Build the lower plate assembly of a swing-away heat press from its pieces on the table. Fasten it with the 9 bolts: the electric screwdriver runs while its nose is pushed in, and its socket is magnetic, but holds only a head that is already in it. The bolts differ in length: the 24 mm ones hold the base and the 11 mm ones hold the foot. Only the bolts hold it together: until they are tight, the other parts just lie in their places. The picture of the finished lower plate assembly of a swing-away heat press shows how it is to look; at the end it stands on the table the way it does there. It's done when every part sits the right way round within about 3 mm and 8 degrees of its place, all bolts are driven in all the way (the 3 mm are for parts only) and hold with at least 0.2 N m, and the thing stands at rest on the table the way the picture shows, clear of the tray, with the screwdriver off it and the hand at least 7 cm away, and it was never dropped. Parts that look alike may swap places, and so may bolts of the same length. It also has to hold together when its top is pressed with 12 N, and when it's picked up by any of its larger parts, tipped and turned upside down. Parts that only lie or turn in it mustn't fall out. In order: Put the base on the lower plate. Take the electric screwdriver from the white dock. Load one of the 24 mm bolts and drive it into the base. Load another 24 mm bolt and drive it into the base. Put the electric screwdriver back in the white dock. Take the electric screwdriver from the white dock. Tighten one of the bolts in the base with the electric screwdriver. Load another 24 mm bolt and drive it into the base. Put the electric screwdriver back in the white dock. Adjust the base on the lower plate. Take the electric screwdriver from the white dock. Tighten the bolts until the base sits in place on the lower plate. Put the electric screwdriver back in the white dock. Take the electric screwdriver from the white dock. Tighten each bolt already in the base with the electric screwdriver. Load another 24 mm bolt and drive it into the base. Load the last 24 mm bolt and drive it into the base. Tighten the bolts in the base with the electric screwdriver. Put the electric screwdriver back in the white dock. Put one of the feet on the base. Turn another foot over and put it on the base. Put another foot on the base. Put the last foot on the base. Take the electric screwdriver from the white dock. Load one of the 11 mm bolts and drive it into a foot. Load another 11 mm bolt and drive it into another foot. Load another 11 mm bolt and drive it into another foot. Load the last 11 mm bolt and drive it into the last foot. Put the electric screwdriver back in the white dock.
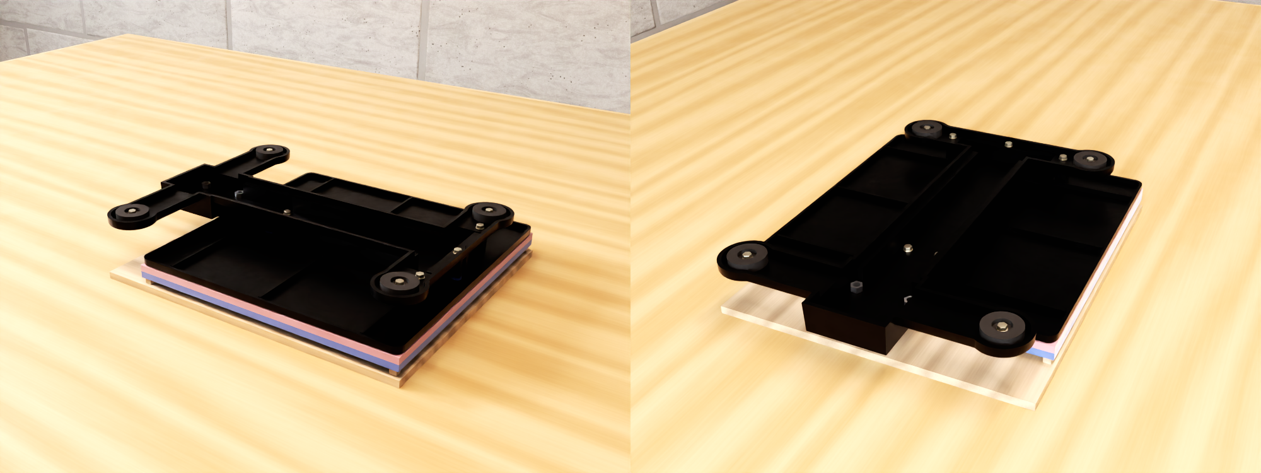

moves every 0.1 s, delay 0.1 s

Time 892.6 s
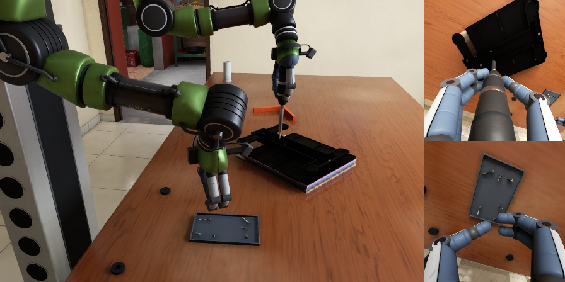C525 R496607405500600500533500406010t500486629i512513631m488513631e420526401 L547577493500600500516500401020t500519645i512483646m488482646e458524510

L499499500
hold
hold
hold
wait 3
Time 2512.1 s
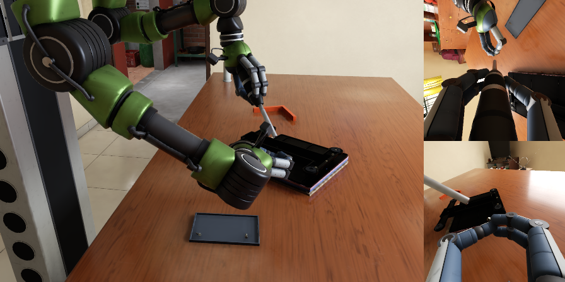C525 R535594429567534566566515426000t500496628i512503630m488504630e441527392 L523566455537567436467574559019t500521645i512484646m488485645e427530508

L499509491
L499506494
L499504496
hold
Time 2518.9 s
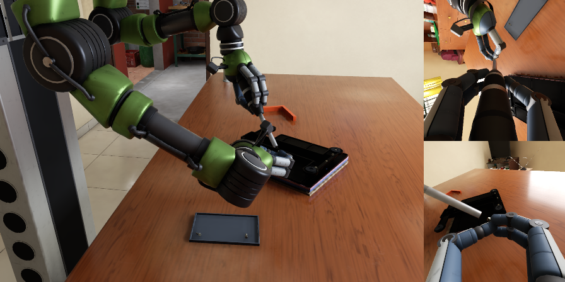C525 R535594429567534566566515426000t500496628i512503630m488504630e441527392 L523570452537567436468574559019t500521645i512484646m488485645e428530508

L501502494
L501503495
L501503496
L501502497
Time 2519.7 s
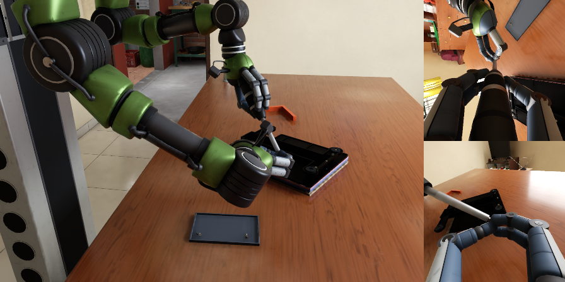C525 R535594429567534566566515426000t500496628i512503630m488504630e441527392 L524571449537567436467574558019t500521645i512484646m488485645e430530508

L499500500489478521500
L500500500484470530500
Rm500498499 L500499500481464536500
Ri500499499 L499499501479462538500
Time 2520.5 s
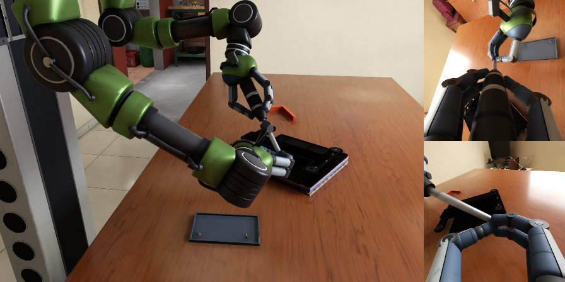C525 R535594429567534566566515426000t500496628i512504630m488504631e441527392 L524572449537568436409541492019t500521645i512484646m488485645e435530505

Rt500501500i500499499m500498499 L499500501478460539500
L498500501478460539500
L498499500478460539500
L498499500478460539500
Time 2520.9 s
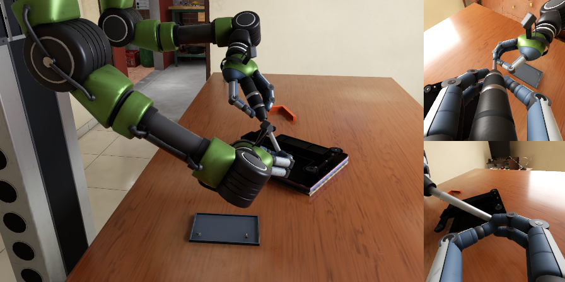C525 R535594429567534566566515426000t500497628i512504631m488504631e441527392 L524572449536568436415496448019t500521645i512484646m488485645e433530505

L499499500478460539500
Rt500504498i500496498m500495498 L498500500478460539500
Rt500501500i500498499m500498499 L499500500479460539500
L498500500479460539500
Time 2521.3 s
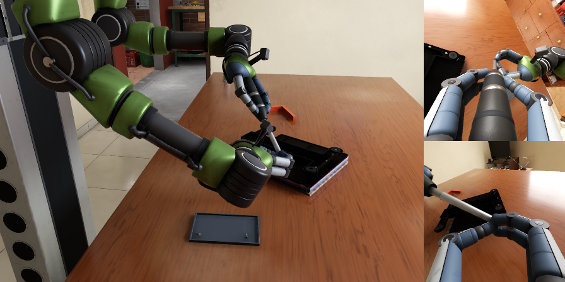C525 R535594429567534566566515426000t500497628i512504631m488504631e441527392 L524572449535568436454452425019t500521645i512484646m488485645e426530506

Rt500499500i500499499m500499499 L498499500479460539500
Rt500499500 L498500500478460538500
L498499500478460538500
Rt500504497i500496497m500494497 L498500500482466532500
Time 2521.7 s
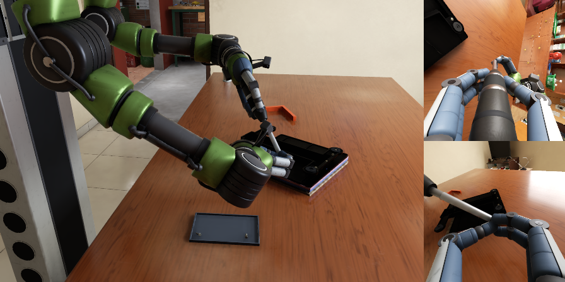C525 R535594429567534566566515426000t500496628i512504631m488504631e441527392 L524572449534568435512428432019t500521645i512484646m488485645e418528507

L498500499491482517500
Rt500504498 L499500499499497502500m500522490
L499500499503505495500
Ri500496498 L500500499503506494500
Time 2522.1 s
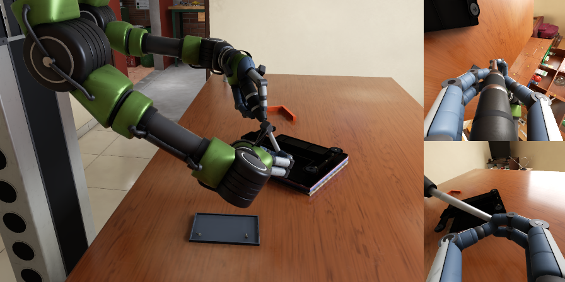C525 R535594429567534566566515426000t500497628i512504630m488503630e441527392 L524572449535567434538426444019t500521645i512484646m488485645e415528508

Rt500502499i500497498m500497498
hold
L499500500501501499500
R498499501m500496498
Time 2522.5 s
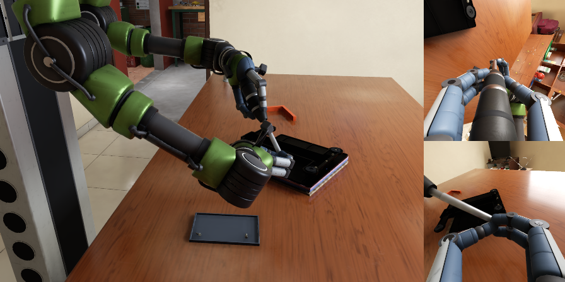C525 R535594429567534566566515426000t500497628i512504630m488503631e441527392 L524572449535567434533426442019t500521645i512484646m488485645e416528508

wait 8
R499499500
R499500500t500501500i500497499m500497499
Ri500498499
R500500499 L499499499
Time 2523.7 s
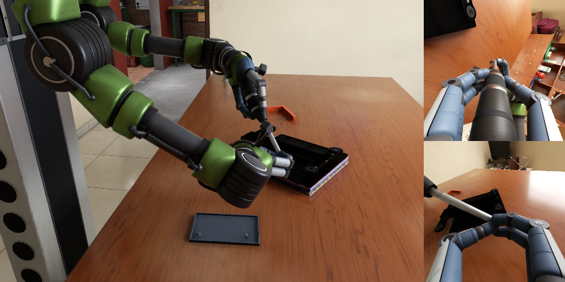C525 R535594429567534566566515426000t500497628i512504630m488503631e441527392 L524572449535567434533426442019t500521645i512484646m488485645e416528508

R500501499m500497499
R501501498
R501502498t500501500
R501502497t500498501i500500499m500500499
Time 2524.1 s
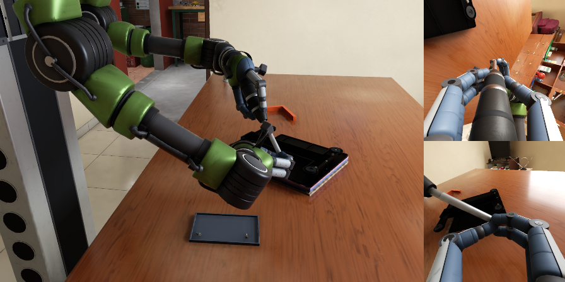C525 R536595429567534566566515426000t500497628i512504631m488503631e442526392 L524573449535567435533426441019t500521645i512484646m488485645e416528508

R501503497
R501503497
R501502498
R501502498t500502500i500498500m500497499
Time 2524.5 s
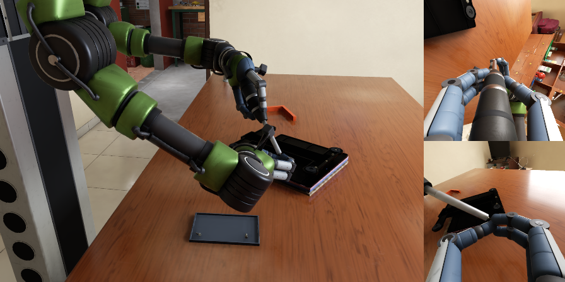C525 R536596428567534566566515426000t500495629i512504630m488504631e444526391 L524573449535567435532426441019t500521645i512484646m488485645e416528508

Rt500501500i500499500m500499499
hold
Rt500499500i500501500m500500499
hold
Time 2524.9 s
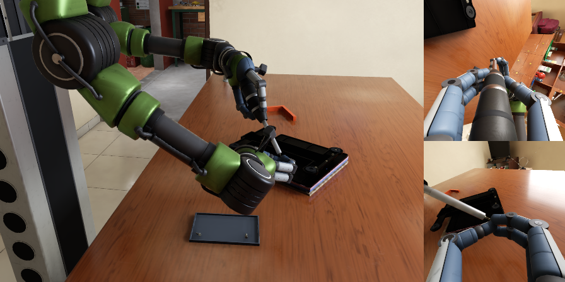C525 R537596428567534566566515426000t500495629i512504630m488504631e445525391 L524573449535567435532426441019t500521645i512484646m488485645e416528508

hold
Rt500501500i500499500
Ri500499500
hold
Rt500499500 Lt500468484
hold
Rt500499500
Rt500501500
Rt500501500
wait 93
Lm500522489
hold
hold
hold
hold
hold
hold
hold
hold
hold
hold
hold
hold
hold
hold
hold
hold
hold
hold
hold
hold
hold
hold
hold
hold
hold
hold
hold
hold
hold
hold
hold
hold
hold
hold
hold
hold
hold
hold
hold
hold
hold
hold
hold
hold
hold
hold
hold
hold
hold
hold
hold
hold
hold
hold
hold
hold
hold
hold
hold
hold
hold
hold
hold
hold
hold
hold
Rt500498500i500502500m500501500
Rt500496500i500504500m500503500
Rt500494500i500506500m500505500
hold
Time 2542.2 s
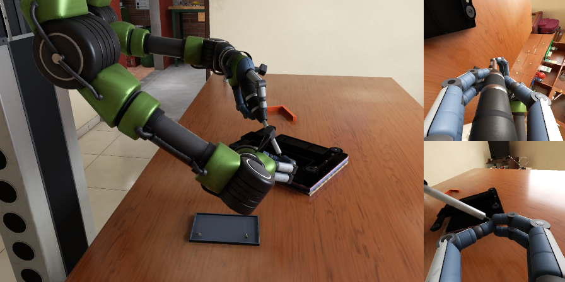C525 R537596428567534566566515426000t500492629i512507630m488507631e445525391 L524573449535567435532426441019t500521645i512483646m488485645e416528508

hold
Rt500497500i500503500m500503500
L499498501
R498499500t500497500i500503500m500503500
R497498499 L498496502
R495497497m500502500 L498495504
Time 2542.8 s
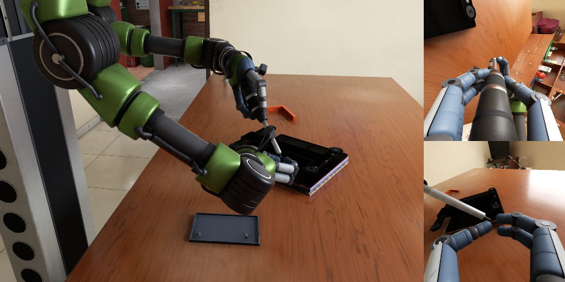C525 R537596428567534566566515426007t500487629i512511630m488511631e445525391 L524572449535567435532426441019t500521645i512483646m488485645e416528508

R493496493i500501500 L500493506
R490496490 L504492507
R486496485499500502500 L510491508
R481496483497500504500 L517491507
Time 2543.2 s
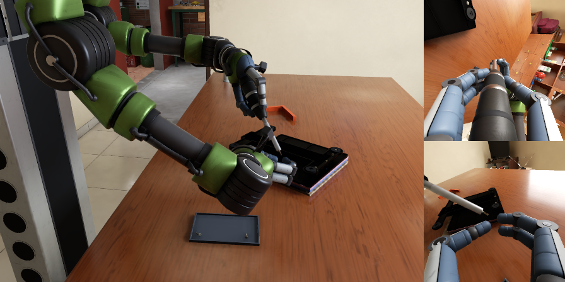C525 R535595425567534566565515426010t500486629i512513630m488513631e441527391 L525571450535567435532426441019t500521645i512483646m488485645e416528507

R476498480493500509500 L524492507502501500500
R470499480489500514500 L530493506505503500500
R465501480484501521500 L534494504509506501500
R460502481480502527500 L536496502514509501500
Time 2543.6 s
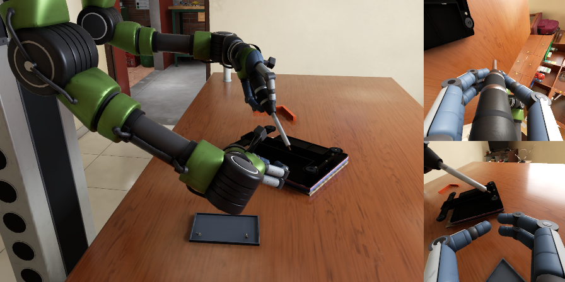C525 R527595419563546563564516425010t500486629i512513630m488513631e430529392 L532569452533569436531427439019t500521645i512483646m488485645e425529506

R458504482477504531500 L537498500520512503500
R458504483475506534500 L537500497526514504500
R459505484474508534500 L536500496530515506500
R460506485473510534500 L535501495532514508500
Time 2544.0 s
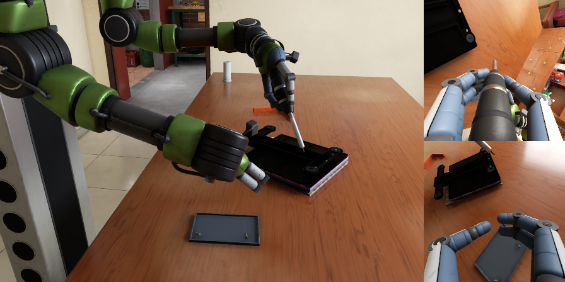C525 R514597413544577546556516419010t500486629i512513630m488513631e419530396 L544569452523582448524443421019t500521645i512483646m488485645e443530504

R462507486473511533500 L534500495533511510500
R465508487474512531500 L532501494533509511500
R469510489477511527500 L528503495530506511500
R474513491481510522500 L524506495526505510500
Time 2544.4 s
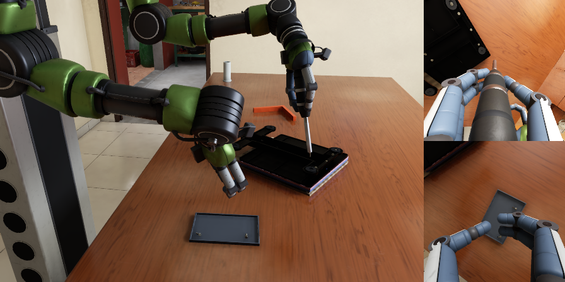C525 R502600408517597517541508409010t500486629i512513630m488513631e416530396 L554571451509597477518476405019t500521645i512484646m488485645e464526499

R482514494486507515500 L517511496520503508500
R488515496491505510500 L511515497514502506500
R493513498 L505517499
R496510500 L501517500504500501500
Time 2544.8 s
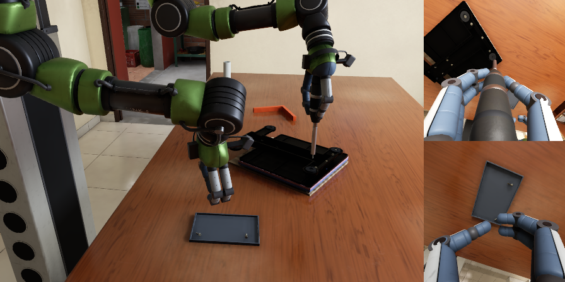C525 R497605406501600501533501406010t500486629i512513630m488513631e418530396 L560575451499600498515498401019t500521645i512484646m488486645e475521494

L500514501
L500510500
hold
R499500500
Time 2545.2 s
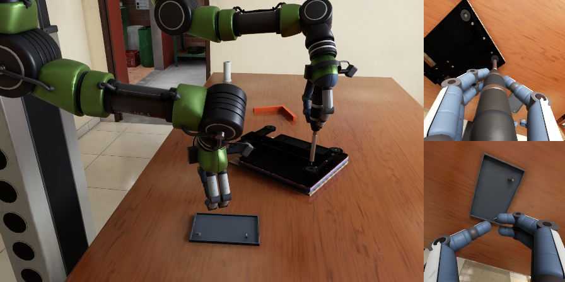C525 R496607406500600500533500405010t500486629i512513630m488513631e418530396 L560580451498600501516501401019t500521645i512484646m488486645e475521493

hold
hold
hold
hold
hold
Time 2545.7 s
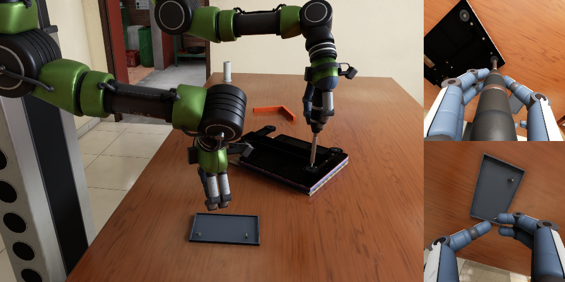C525 R496607406500600500533500405010t500486629i512513630m488513631e418530396 L560580451499600501516501401019t500521645i512484646m488486645e475521493

hold
hold
hold
hold
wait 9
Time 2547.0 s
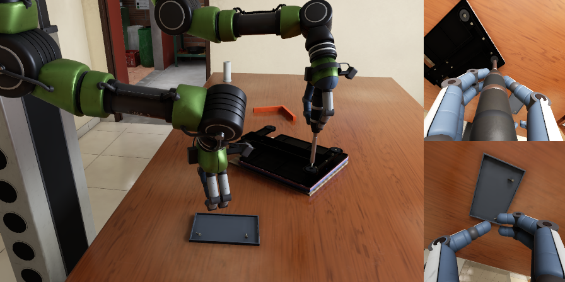C525 R496607406500600500533500405010t500486629i512513630m488513631e418530396 L560580451499600501516501401019t500521645i512484646m488486645e475521493

hold
hold
hold
hold
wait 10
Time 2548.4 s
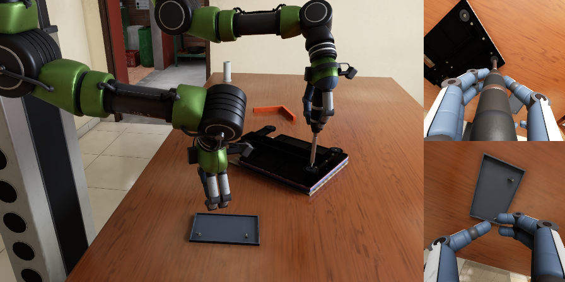C525 R496607406500600500533500405010t500486629i512513630m488513631e418530396 L560580451499600501516501401019t500521645i512484646m488486645e475521493

hold
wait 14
L498499501
L498501501
L498502501
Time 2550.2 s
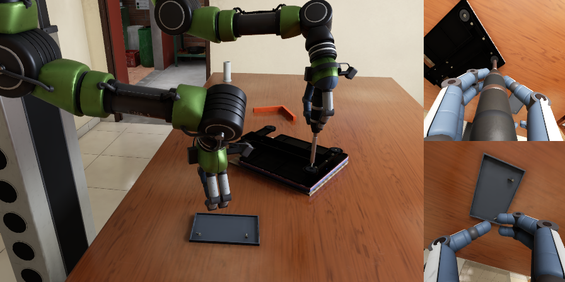C525 R496607406500600500533500405010t500486629i512513630m488513631e418530396 L560581451499600501516501401019t500521645i512484646m488486645e475521493

L498504501
L498503500
L498503500
hold
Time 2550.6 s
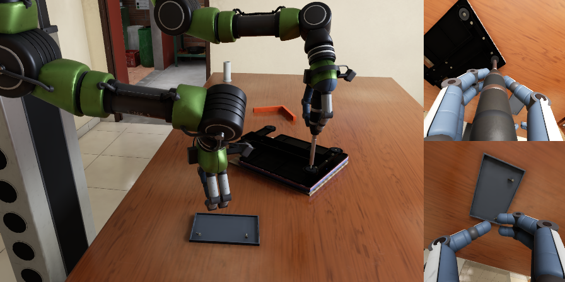C525 R496607406500600500533500405010t500486629i512513630m488513631e418530396 L560582451499600501516501401019t500521645i512484646m488486645e475521493

L499501500
L499501500
L499502500
hold
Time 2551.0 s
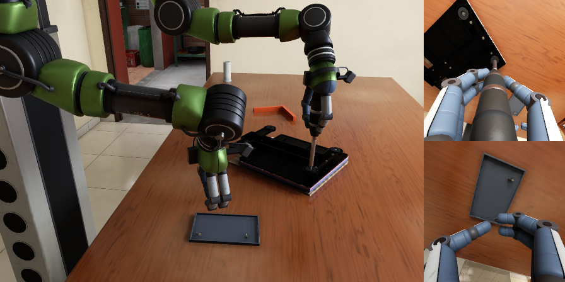C525 R496607406500600500533500405010t500486629i512513630m488513631e418530396 L560583451499600501516501401019t500521645i512484646m488486645e475521493

L499501500
L499501501m500522490
L499501500
L499500500
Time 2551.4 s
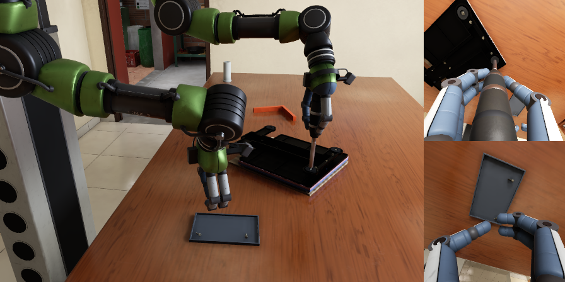C525 R496607406500600500533500405010t500486629i512513630m488513631e418530396 L560584451499600501516501401019t500521645i512484646m488486645e475521493

hold
hold
hold
hold
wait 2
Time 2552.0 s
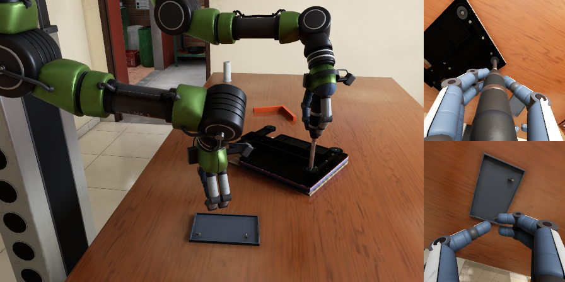C525 R496607406500600500533500405010t500486629i512513630m488513631e418530396 L560584451499600501516501401019t500521645i512484646m488486645e475521493

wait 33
L499498501
hold
L499499502
hold
L499500501
L499501501
L499501501
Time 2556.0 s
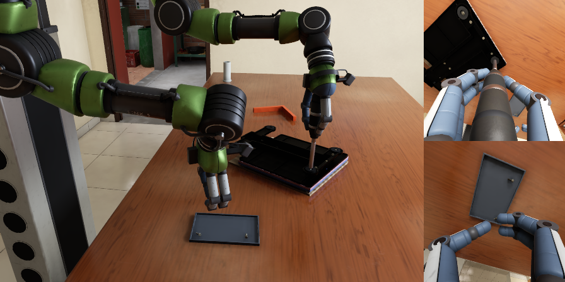C525 R496607406500600500533500405010t500486629i512513630m488513631e418530396 L560585451499600501516501401019t500521645i512484646m488486645e475521493

L499501501
L499498500
hold
hold
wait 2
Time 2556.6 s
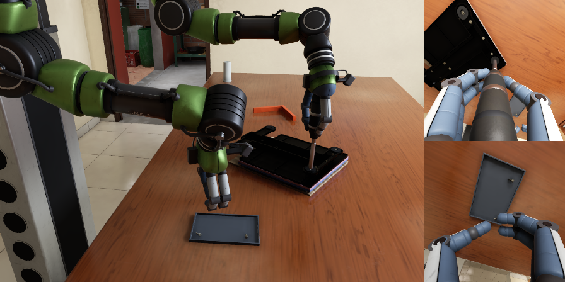C525 R496607406500600500533500405010t500486629i512513630m488513631e418530396 L560585451499600501516501401019t500521645i512484646m488486645e475521493

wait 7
L499499500
L499499499
L500500500
hold
L500499501
L500499502
L499499503
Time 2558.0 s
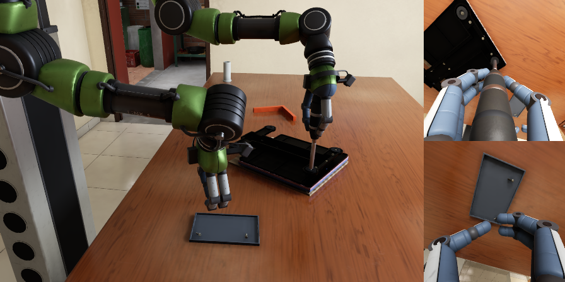C525 R496607406500600500533500405010t500486629i512513630m488513631e418530396 L560585451499600500516501401019t500521645i512484646m488486645e475521493

L498499503i500527487
Lm500521490
L497500501
L497499501
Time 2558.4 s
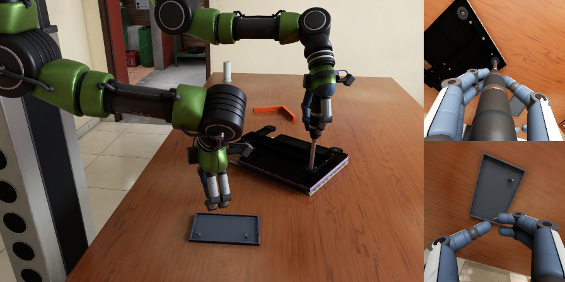C525 R496607405500600500533500405010t500486629i512513630m488513631e418530396 L560585452499600500516500401019t500521645i512484646m488486645e475521494

L497499500
L497499499
L497499498
L498499498
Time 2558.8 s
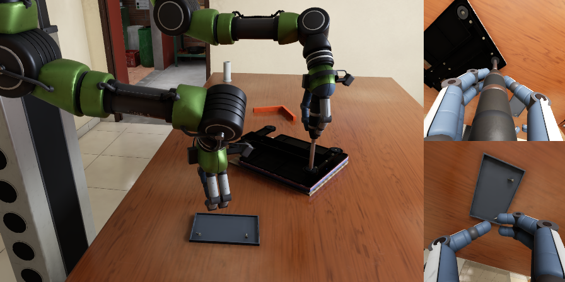C525 R496607405500600500533500405010t500486629i512513630m488513631e418530396 L559585451499600500516500401019t500521645i512484646m488486645e474522494

L498499497
L499499498
hold
hold
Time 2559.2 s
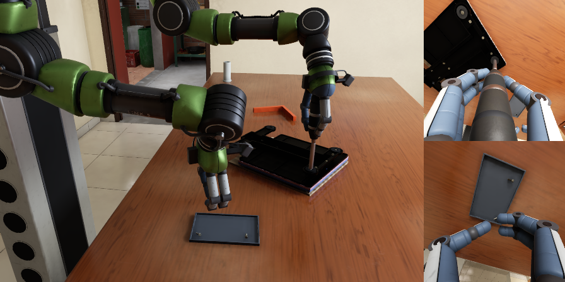C525 R496607406500600500533500405010t500486629i512513630m488513631e418530396 L559585451499600501516501401019t500521645i512484646m488486645e474522493

hold
hold
hold
hold
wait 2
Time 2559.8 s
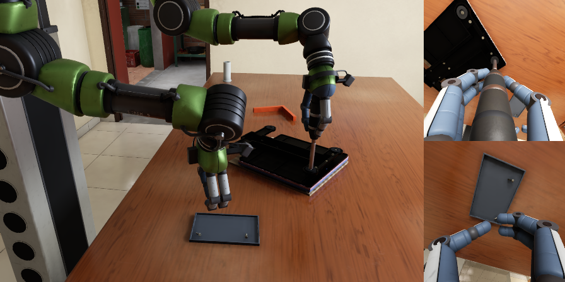C525 R496607406500600500533500405010t500486629i512513630m488513631e418530396 L559585451499600501516501401019t500521645i512484646m488486645e475521493

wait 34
L499499501
L499499502
L500499503
L500499504
hold
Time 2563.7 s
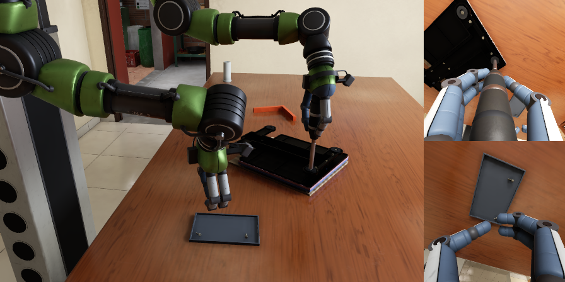C525 R496607406500600500533500405010t500486629i512513630m488513631e418530396 L560585451499600501515501401019t500521645i512484646m488486645e475521493

L500499504
L500499503
hold
hold
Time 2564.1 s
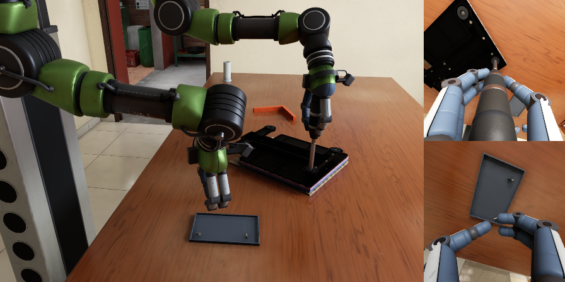C525 R496607405500600500533500405010t500486629i512513630m488513631e418530396 L560585452499600500516500401019t500521645i512484646m488486645e475521494

hold
hold
hold
hold
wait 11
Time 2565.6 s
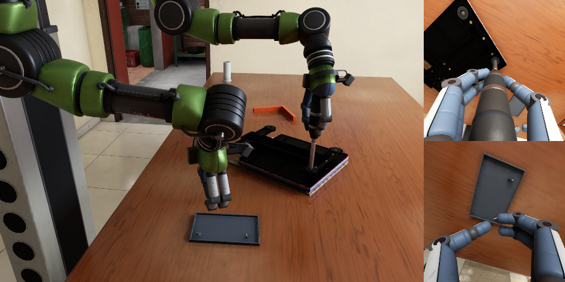C525 R496607405500600500533500405010t500486629i512513630m488513631e418530396 L560585452499600500516500401019t500521645i512484646m488486645e475521494

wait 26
L499499500
L499499499
L499499498
L499499497
hold
